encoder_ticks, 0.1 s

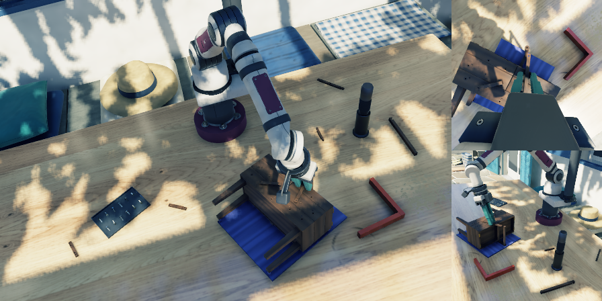R joints -9 43 80 -7 83 -159, 412 131 131, -25 23 -94, 69 73 0, 16. Camera 971 -83 947, -67 5 -74, 24 96 -14
1945,2538,2962,1964,2988,241,16

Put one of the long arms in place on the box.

1943,2526,2969,1963,2986,245,22
